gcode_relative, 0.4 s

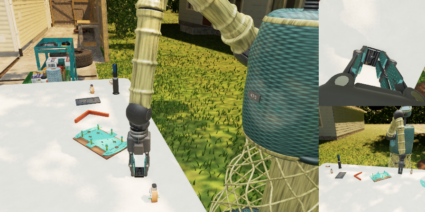R 599 -61 23, 0 0 -100, -97 26 0, 34. Base. Camera 750 661 599, -27 -88 -40, -96 28 3

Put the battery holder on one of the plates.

G91 G1 X1.6 Y-2.6 Z23.0 A0.0 B0.0 C-0.3 S23.9
